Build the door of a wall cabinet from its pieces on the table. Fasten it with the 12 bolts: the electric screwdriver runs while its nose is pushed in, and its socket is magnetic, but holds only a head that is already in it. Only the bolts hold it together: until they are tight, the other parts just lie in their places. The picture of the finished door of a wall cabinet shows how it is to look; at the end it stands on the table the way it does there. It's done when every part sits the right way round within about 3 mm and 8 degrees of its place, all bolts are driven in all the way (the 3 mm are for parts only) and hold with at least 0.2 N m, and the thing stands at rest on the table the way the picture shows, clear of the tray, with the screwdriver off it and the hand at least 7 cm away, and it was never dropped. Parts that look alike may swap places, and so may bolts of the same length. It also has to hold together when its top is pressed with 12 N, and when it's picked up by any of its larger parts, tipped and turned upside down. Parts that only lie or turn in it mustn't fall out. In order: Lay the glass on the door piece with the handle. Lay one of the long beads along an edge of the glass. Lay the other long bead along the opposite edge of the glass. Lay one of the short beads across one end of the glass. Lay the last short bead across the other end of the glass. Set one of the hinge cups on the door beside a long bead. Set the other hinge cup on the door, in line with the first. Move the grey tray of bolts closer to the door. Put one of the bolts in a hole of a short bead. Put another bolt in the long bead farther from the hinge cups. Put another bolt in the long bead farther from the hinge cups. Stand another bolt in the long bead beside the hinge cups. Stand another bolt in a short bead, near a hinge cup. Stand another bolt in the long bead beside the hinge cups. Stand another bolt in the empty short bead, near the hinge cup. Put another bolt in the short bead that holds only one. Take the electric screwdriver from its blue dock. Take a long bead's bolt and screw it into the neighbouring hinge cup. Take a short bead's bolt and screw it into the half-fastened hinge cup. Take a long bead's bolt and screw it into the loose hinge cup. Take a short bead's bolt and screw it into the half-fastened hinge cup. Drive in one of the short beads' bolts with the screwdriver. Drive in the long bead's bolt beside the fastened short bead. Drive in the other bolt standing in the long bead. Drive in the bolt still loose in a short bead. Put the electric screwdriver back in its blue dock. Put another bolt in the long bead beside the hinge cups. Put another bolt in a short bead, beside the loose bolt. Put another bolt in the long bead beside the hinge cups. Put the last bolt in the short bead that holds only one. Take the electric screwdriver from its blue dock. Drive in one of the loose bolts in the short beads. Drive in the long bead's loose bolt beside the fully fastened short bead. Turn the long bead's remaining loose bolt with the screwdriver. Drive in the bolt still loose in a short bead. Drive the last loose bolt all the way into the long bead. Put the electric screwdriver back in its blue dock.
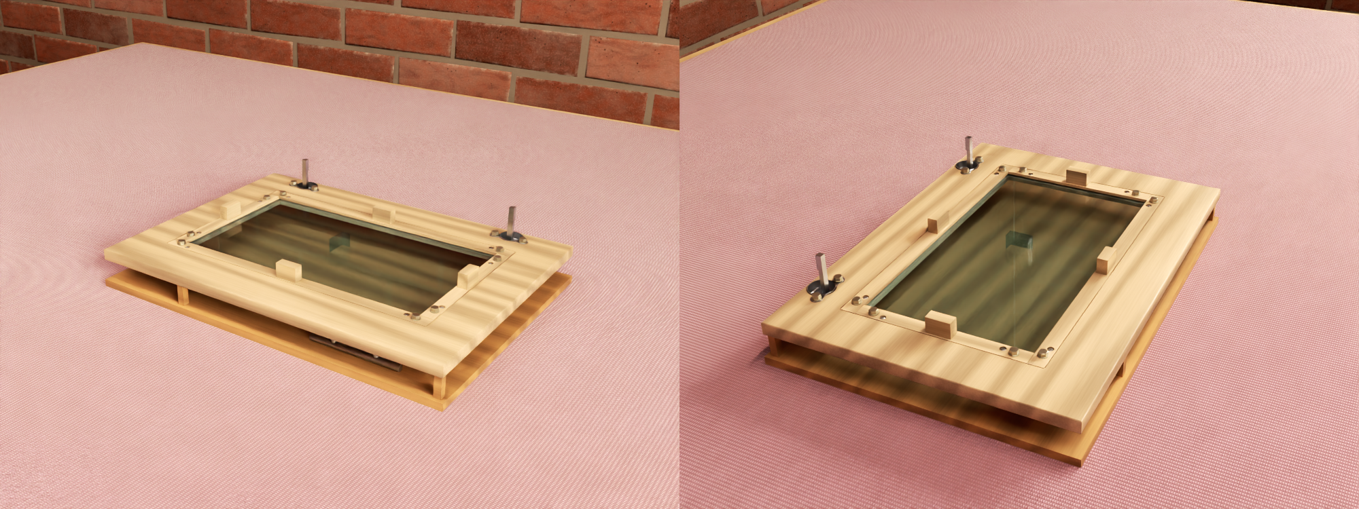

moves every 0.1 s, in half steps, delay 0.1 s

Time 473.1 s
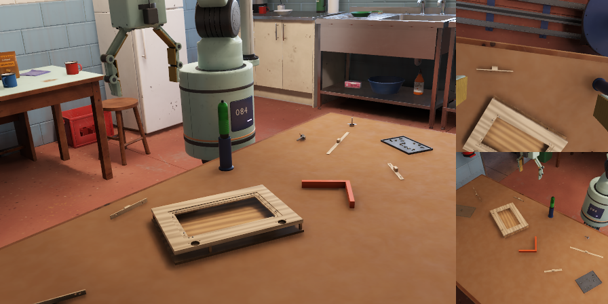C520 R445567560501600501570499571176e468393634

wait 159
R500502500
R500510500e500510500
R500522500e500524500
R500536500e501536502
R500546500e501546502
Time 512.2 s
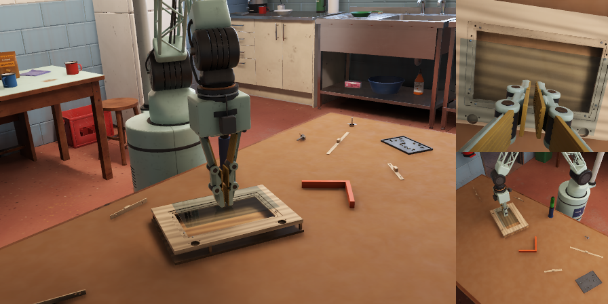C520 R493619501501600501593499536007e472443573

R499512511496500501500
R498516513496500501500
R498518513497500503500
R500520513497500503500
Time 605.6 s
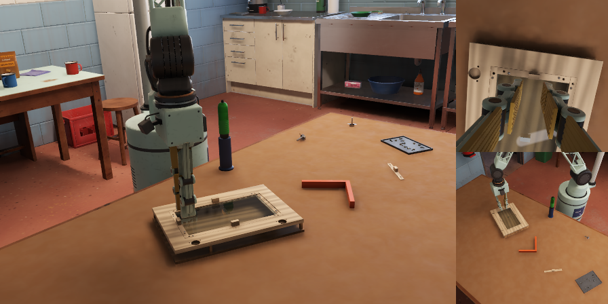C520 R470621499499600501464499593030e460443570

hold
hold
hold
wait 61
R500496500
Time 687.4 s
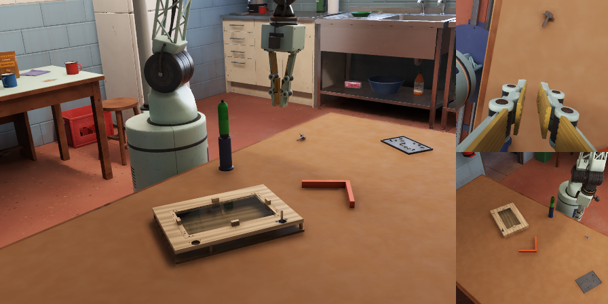C520 R541599635494600495578502437018e484416656

R540564551500530500500
R539566549500530500500
R539568547498528501500
R535564540500522500500
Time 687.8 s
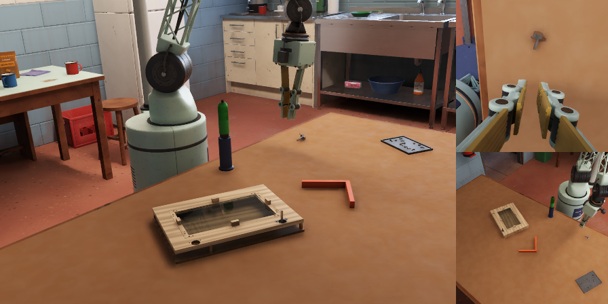C520 R549613646490599493562501421018e507423659

R526556532500518500500
R515540516501510498500
R506526505503504497500
R499512498
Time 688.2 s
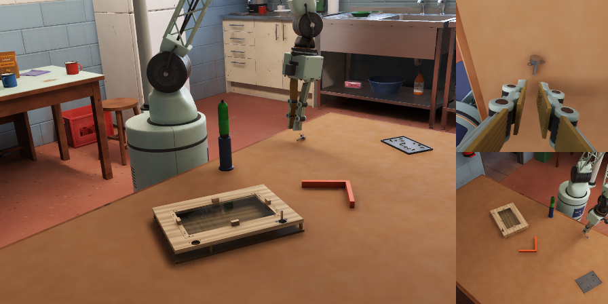C520 R555625653487599492551500414018e525431662

hold
hold
hold
hold
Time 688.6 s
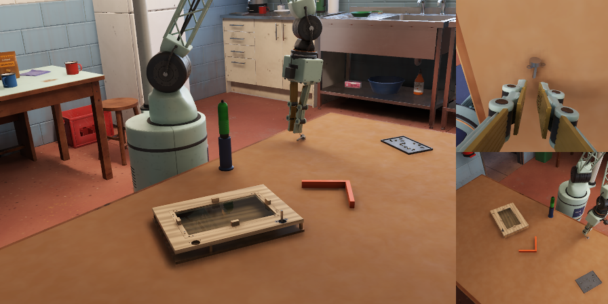C520 R555627652488599493551500414018e526432661

hold
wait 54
R500500500500500500496
R502506499500498500500
R504512499500494500500
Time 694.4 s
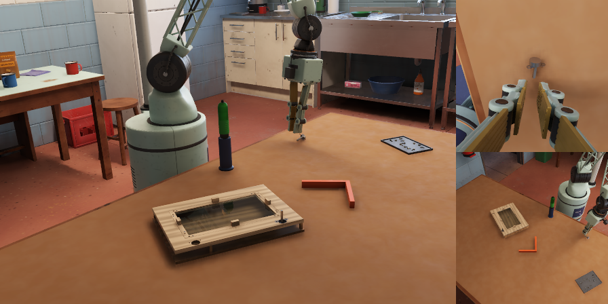C520 R555627652488599494551500414018e526432661

R504518501500492500500
R503522503499492498500
R503524503
R502524501
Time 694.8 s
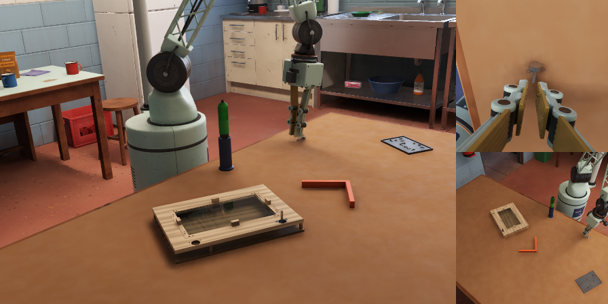C520 R556632653489599493555500417014e532435661

R502520499
R502518499500500500500
R502510501
R501506502
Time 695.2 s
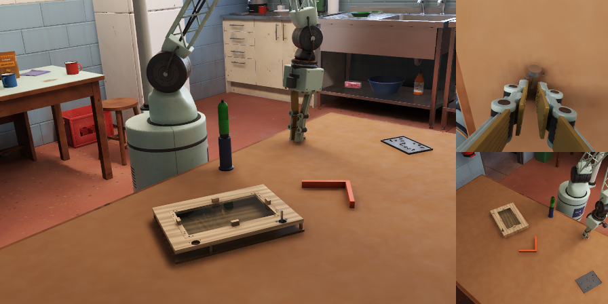C520 R556636653489599493555500417014e535437661

R500502500500500500486
R500502500
hold
hold
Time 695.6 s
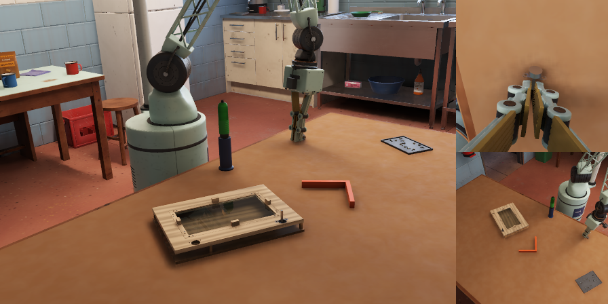C520 R556636653489599493555500417004e536438661

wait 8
R501494498
R501486498
R505478488500496500500
R511474474500492500500
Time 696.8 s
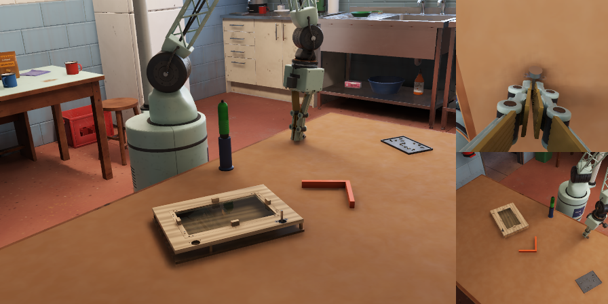C520 R556634652489599493556500417003e533436661

R523480450500486500500
R533492428500480500500
R540502417498478499500
R540506417496476499500
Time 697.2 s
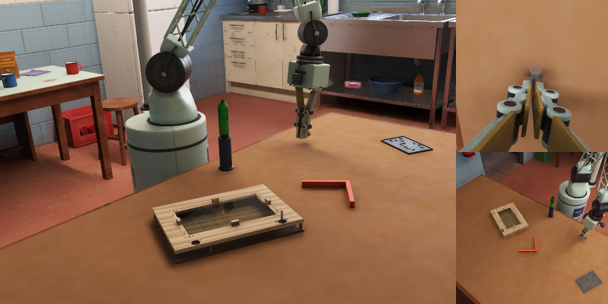C520 R561631642490599493564501423003e531435654

R541506419495474497500
R541504419495474497500
R540498417495476497500
R542494415496476499500
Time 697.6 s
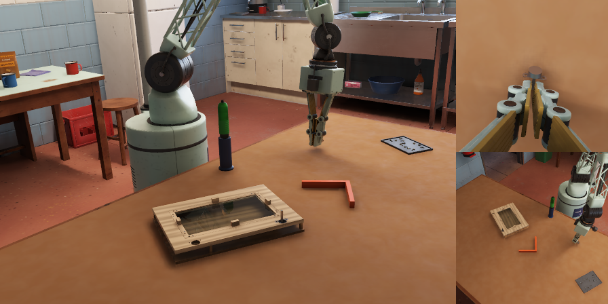C520 R571632623492599492578502438003e534439641

R542492417496474499500
R545494418495474497500
R541496419493476498500
R535498419494476500500
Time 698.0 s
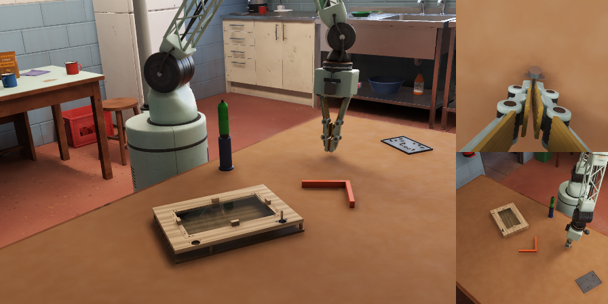C520 R579631607493599491587502451003e535441634

R529504429496478499500
R526512440496482499500
R522518460495488497500
R511520480
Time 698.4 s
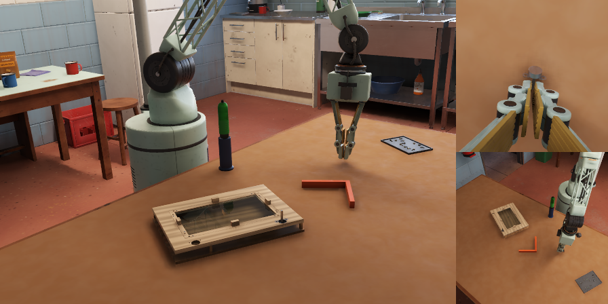C520 R585631592495599490594502466003e537445625

R505516494
R502512499498498499500
R502508501
R502504499
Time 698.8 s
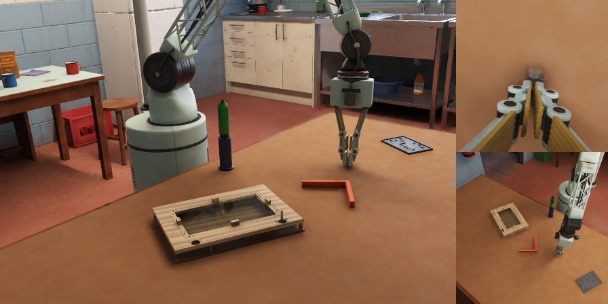C520 R587635589496599488595500468003e540448624

R500504500
hold
R500500500
hold
